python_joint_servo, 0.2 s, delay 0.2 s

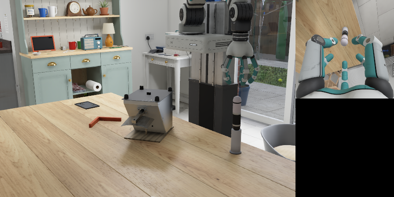R joints -66 43 84 0 52 -34, 309 563 302, 0 -1 -100, -17 98 -1, 70, tips 0 -43 147, 41 -14 147, 25 35 147, -25 35 146, -41 -14 147. Torso joints 835. Base. Camera 1339 1481 571, -54 -81 -24, -83 56 -2
arm.servo_j([-1.157, 0.755, 1.474, -0.002, 0.916, -0.585])
arm.gripper.move(0.070)
arm.move_thumb(0.000, -0.043, 0.147)
arm.move_index(0.041, -0.014, 0.147)
arm.move_middle(0.025, 0.035, 0.147)
arm.move_ring(-0.025, 0.035, 0.146)
arm.move_little(-0.041, -0.014, 0.147)
torso.move(0.835)
base.move(0.000, 0.000, 0.000)

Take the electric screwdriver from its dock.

arm.servo_j([-1.150, 0.828, 1.469, 0.019, 0.844, -0.609])
arm.move_middle(0.025, 0.034, 0.147)
